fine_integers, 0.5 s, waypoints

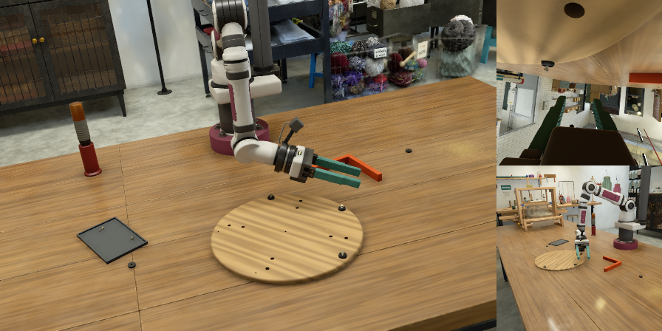R 439 153 67, 41 86 -31, -90 43 -1, 42. Camera 1395 -280 634, -88 19 -45, 25 96 -10
43891,15271,6674,-10494,16476,7529,4201

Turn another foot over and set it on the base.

34426,28204,6316,-16149,14430,10670,4201
